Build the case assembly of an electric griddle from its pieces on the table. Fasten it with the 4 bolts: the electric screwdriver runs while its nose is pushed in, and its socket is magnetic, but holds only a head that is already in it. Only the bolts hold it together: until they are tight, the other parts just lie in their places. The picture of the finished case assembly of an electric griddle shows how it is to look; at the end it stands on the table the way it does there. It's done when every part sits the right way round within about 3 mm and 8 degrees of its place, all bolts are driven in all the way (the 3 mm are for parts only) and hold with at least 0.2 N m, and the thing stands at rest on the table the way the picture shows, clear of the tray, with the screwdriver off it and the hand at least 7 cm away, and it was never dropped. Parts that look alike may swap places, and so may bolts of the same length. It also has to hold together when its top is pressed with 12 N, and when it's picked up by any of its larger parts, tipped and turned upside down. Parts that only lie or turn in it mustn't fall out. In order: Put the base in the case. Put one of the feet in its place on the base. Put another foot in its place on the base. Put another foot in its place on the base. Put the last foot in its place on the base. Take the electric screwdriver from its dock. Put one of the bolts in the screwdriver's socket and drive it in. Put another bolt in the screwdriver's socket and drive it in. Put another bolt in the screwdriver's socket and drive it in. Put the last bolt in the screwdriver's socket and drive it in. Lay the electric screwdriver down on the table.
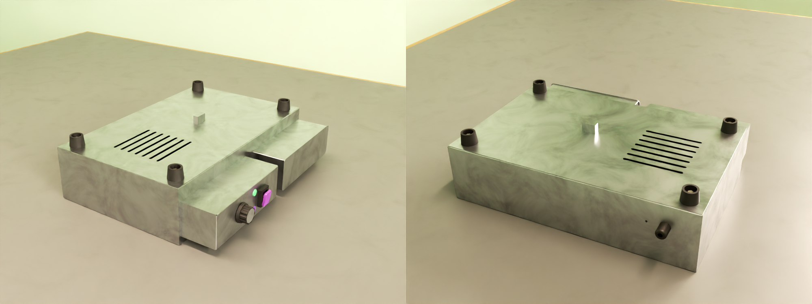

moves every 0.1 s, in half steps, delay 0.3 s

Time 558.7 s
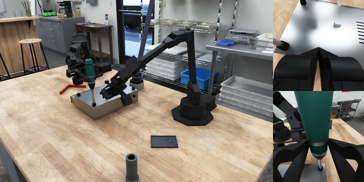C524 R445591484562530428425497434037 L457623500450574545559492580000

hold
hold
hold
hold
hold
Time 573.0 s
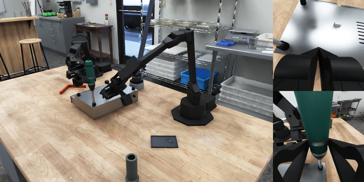C524 R445592484562531428425498434037 L457623500450574545559491580000

hold
L510532495497502492500
hold
hold
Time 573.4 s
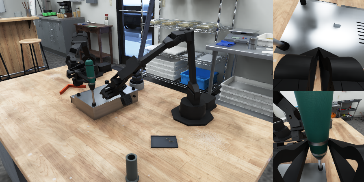C524 R445592484562531428425497434037 L457623500450574545559491580000

hold
R500408502484502495500
hold
L506522494496500494500
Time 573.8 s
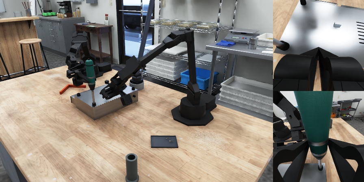C524 R446592484563531428425497434037 L457623500450574545559492580000

L502510494498500498500
L500500496498500500500
L496490496498500504500
R500418504 L494478496500500506500
